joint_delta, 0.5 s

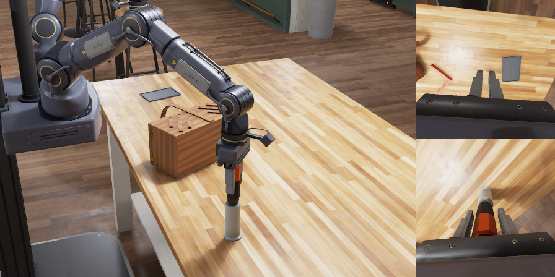R joints 42 48 -21 53 5 64 -14, 406 -667 921, -1 0 -100, -67 -75 0, 46. L joints -9 14 -6 113 -22 56 16, 393 230 1048, 1 0 -100, 0 100 0, 11. Torso joints 580. Base. Camera -82 -1859 1673, 30 85 -44, 94 -34 -1

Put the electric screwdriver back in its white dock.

R500498500504500495500516 B500500500
